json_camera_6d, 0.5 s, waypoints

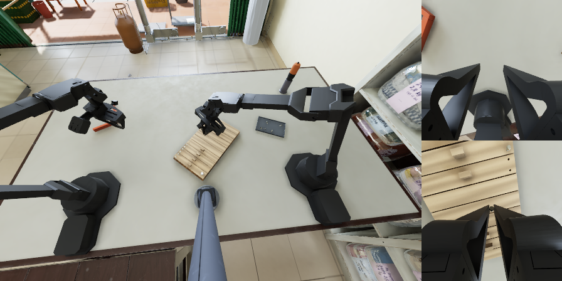R -24 -36 692, -19 53 83, -68 -68 28, 6. L -385 -60 615, 0 49 87, 92 35 -19, 34. Head -6 60. Camera 652, 0 -50 -87
{"right": {"position": [-0.024, -0.036, 0.692], "rotation": [-0.709, 0.507, -0.490, -0.679, -0.678, 0.280], "gripper": 0.006}, "left": {"position": [-0.385, -0.060, 0.615], "rotation": [0.396, -0.799, 0.453, 0.918, 0.346, -0.192], "gripper": 0.034}, "head": [-0.099, 1.047]}

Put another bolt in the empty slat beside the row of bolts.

{"right": {"position": [-0.102, -0.010, 0.696], "rotation": [-0.712, 0.392, -0.583, -0.662, -0.652, 0.369], "gripper": 0.002}, "left": {"position": [-0.385, -0.059, 0.615], "rotation": [0.400, -0.794, 0.457, 0.916, 0.350, -0.194], "gripper": 0.033}, "head": [-0.098, 1.046]}
